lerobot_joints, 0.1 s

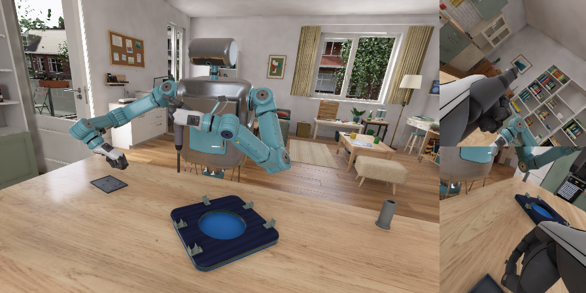R joints 43 54 -35 89 102 -91 -62, 411 -296 86, -27 4 -96, 3 100 3, 0, tips 18 39 106, 19 52 108, 7 44 67. L joints 45 23 -33 115 93 -40 56, 438 -40 381, -43 -90 10, -90 43 -3, 0, tips 66 -95 80, 22 -33 66, 4 -30 61. Torso joints 269. Base. Camera 1108 356 497, -91 -27 -30, -31 95 7
{"right_j1.pos": 43.1, "right_j2.pos": 54.2, "right_j3.pos": -35.4, "right_j4.pos": 89.2, "right_j5.pos": 102.1, "right_j6.pos": -91.1, "right_j7.pos": -62.4, "right_grip.pos": 0, "right_thumb_x.pos": 18.0, "right_thumb_y.pos": 39.3, "right_thumb_z.pos": 105.8, "right_index_x.pos": 19.0, "right_index_y.pos": 52.1, "right_index_z.pos": 107.8, "right_middle_x.pos": 6.7, "right_middle_y.pos": 43.8, "right_middle_z.pos": 67.4, "left_j1.pos": 44.6, "left_j2.pos": 23.2, "left_j3.pos": -32.6, "left_j4.pos": 114.8, "left_j5.pos": 93.5, "left_j6.pos": -40.4, "left_j7.pos": 56.2, "left_grip.pos": 0, "left_thumb_x.pos": 65.5, "left_thumb_y.pos": -94.9, "left_thumb_z.pos": 79.5, "left_index_x.pos": 21.5, "left_index_y.pos": -32.9, "left_index_z.pos": 65.9, "left_middle_x.pos": 4.5, "left_middle_y.pos": -29.5, "left_middle_z.pos": 61.5, "t1.pos": 269.5, "forward.pos": 0.0, "left.pos": 0.0, "turn_left.pos": 0.0}

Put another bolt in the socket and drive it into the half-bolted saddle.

{"right_j1.pos": 40.9, "right_j2.pos": 55.3, "right_j3.pos": -33.4, "right_j4.pos": 94.6, "right_j5.pos": 101.6, "right_j6.pos": -84.2, "right_j7.pos": -51.7, "right_grip.pos": 0, "right_thumb_x.pos": 18.2, "right_thumb_y.pos": 41.1, "right_thumb_z.pos": 104.9, "right_index_x.pos": 19.4, "right_index_y.pos": 50.4, "right_index_z.pos": 106.9, "right_middle_x.pos": 6.7, "right_middle_y.pos": 43.8, "right_middle_z.pos": 67.6, "left_j1.pos": 50.5, "left_j2.pos": 16.8, "left_j3.pos": -36.5, "left_j4.pos": 107.7, "left_j5.pos": 90.5, "left_j6.pos": -40.3, "left_j7.pos": 57.2, "left_grip.pos": 0, "left_thumb_x.pos": 63.3, "left_thumb_y.pos": -95.8, "left_thumb_z.pos": 79.7, "left_index_x.pos": 21.5, "left_index_y.pos": -35.7, "left_index_z.pos": 61.4, "left_middle_x.pos": 4.7, "left_middle_y.pos": -34.4, "left_middle_z.pos": 57.7, "t1.pos": 269.6, "forward.pos": -0.2, "left.pos": 0.2, "turn_left.pos": 0.0}
